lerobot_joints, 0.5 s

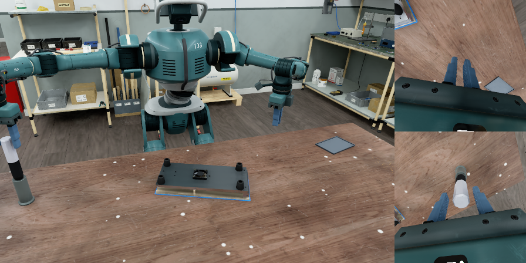R joints 99 75 -88 62 -93 100 7, 429 -613 222, 0 0 -100, -35 -94 0, 50. L joints 67 60 -58 112 -96 105 -92, 419 289 173, -1 0 -100, -64 76 1, 14. Torso joints 347. Base. Camera 1297 -287 656, -85 25 -47, 28 96 1
{"right_j1.pos": 98.5, "right_j2.pos": 75.3, "right_j3.pos": -87.7, "right_j4.pos": 61.9, "right_j5.pos": -93.1, "right_j6.pos": 100.1, "right_j7.pos": 6.6, "right_grip.pos": 46, "left_j1.pos": 66.7, "left_j2.pos": 60.1, "left_j3.pos": -57.6, "left_j4.pos": 111.6, "left_j5.pos": -96.2, "left_j6.pos": 105.5, "left_j7.pos": -92.3, "left_grip.pos": 12, "t1.pos": 347.0, "forward.pos": 0.0, "left.pos": 0.0, "turn_left.pos": 0.0}

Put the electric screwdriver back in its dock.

{"right_j1.pos": 110.5, "right_j2.pos": 70.7, "right_j3.pos": -90.1, "right_j4.pos": 55.3, "right_j5.pos": -95.7, "right_j6.pos": 109.6, "right_j7.pos": 3.9, "right_grip.pos": 46, "left_j1.pos": 67.1, "left_j2.pos": 60.0, "left_j3.pos": -57.4, "left_j4.pos": 111.6, "left_j5.pos": -95.9, "left_j6.pos": 105.9, "left_j7.pos": -92.2, "left_grip.pos": 12, "t1.pos": 343.7, "forward.pos": 0.0, "left.pos": 0.0, "turn_left.pos": 0.0}
